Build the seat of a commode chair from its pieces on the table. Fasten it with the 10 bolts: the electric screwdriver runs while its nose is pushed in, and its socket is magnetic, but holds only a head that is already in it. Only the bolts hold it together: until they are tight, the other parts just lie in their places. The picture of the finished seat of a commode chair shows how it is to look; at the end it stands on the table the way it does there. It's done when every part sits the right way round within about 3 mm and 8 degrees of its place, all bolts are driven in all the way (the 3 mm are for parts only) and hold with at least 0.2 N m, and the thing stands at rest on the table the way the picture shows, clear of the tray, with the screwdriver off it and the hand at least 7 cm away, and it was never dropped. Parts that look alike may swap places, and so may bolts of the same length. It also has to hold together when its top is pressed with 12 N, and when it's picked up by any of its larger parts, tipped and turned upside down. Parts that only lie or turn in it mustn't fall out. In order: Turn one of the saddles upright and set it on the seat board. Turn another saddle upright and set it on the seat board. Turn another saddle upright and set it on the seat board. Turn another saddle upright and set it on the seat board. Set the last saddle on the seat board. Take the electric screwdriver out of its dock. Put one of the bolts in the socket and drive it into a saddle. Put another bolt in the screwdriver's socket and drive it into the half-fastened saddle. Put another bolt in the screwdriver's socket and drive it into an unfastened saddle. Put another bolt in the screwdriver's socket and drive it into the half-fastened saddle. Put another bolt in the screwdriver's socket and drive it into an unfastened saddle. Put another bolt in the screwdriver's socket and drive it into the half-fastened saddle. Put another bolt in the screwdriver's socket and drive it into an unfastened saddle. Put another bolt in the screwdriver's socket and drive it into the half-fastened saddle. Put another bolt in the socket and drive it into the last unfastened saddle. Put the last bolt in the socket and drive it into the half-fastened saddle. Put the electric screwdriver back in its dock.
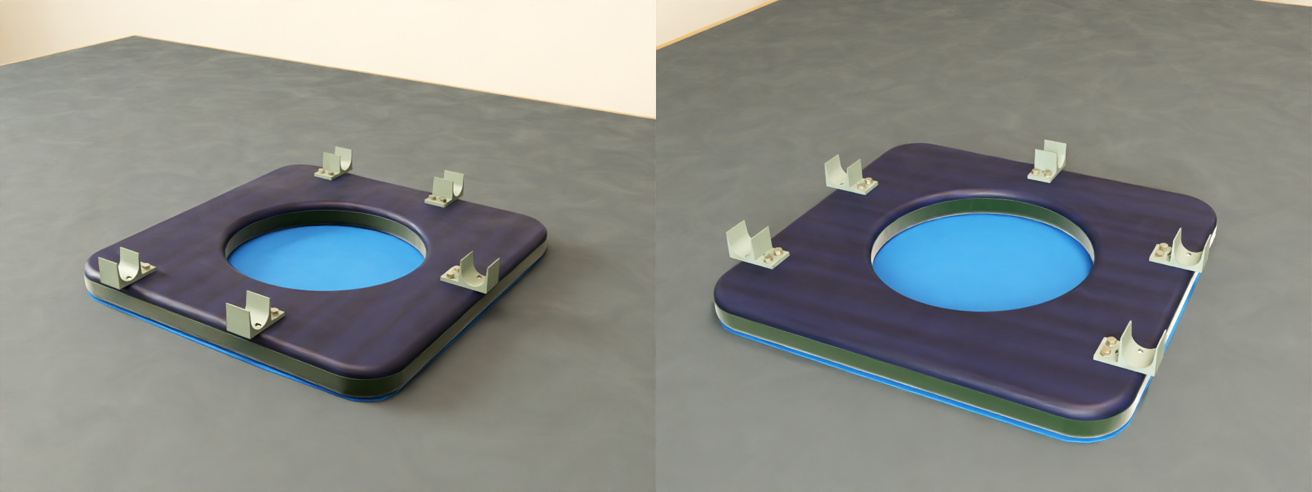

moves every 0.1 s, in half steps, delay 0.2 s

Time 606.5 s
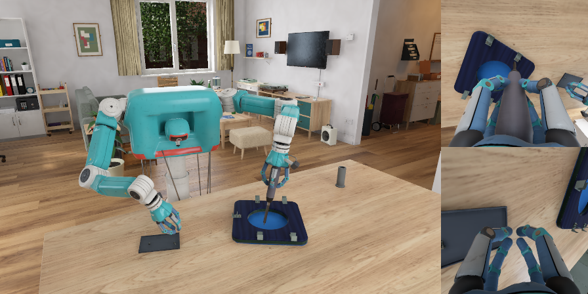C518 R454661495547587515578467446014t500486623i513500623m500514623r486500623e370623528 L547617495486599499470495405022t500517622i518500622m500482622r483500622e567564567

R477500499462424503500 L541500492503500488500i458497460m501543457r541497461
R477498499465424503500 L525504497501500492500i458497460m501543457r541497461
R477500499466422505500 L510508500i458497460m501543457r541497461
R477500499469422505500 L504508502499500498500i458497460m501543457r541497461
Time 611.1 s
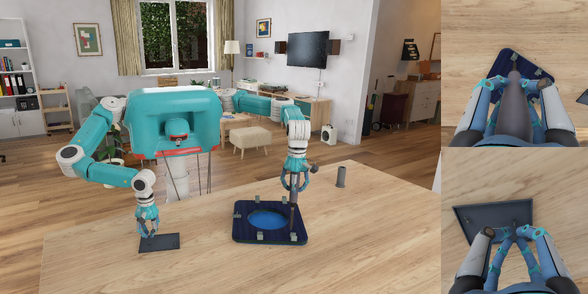C518 R430664491500600500426500567014t500486623i513500623m500514623r486500623e361598511 L562620491499600502470501405022t500517622i518500622m500482622r483500622e563564564

Li458497460m501543457r541497461
Li458497460m501543457r541497461
Li458497460m501543457r541497461
R498500501 L498496501i458497460m501543457r541497461
R498512501 L500500500i458497460m501543457r541497461
R500522503 L501506502i458497460m501543457r541497461
R500524503500502500500 L501508502i458497460m501543457r541497461
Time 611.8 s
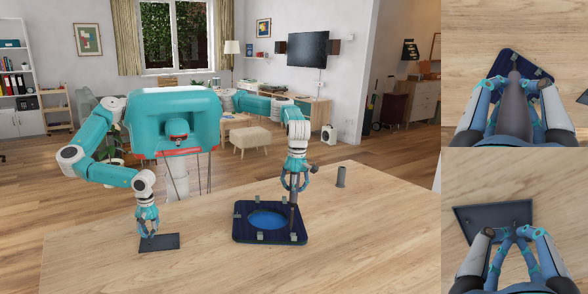C518 R430665491500600500426500567014t500486623i513500623m500514623r486500623e362598511 L562620491499600502470501405022t500517622i518500622m500482622r483500622e563564563

R500522503 L500508500i458497460m501543457r541497461
R500516503 L500506500i458497460m501543457r541497461
R498510501 L500504503i458497460m501543457r541497461
L500504503i458497460m501543457r541497461
